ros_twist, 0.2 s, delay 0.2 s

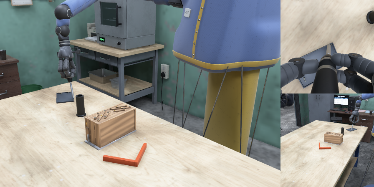R 703 -369 121, 0 30 -95, 56 79 24, 16, tips 0 -24 159, 15 16 158, -15 13 160. Base. Camera 939 1100 593, -39 -85 -37, -91 41 0

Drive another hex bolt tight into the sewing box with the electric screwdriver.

twist: {linear: {x: 0.000, y: -0.032, z: -0.013}, angular: {x: 0.25, y: 0.32, z: -0.57}}
gripper: {position: 0.000}
thumb: {thumb_x: 0.000, thumb_y: 0.000, thumb_z: 0.000}
index: {index_x: 0.000, index_y: -0.001, index_z: 0.005}
middle: {middle_x: 0.000, middle_y: 0.000, middle_z: 0.000}
cmd_vel: {linear: {x: 0.000, y: 0.000}, angular: {z: 0.00}}
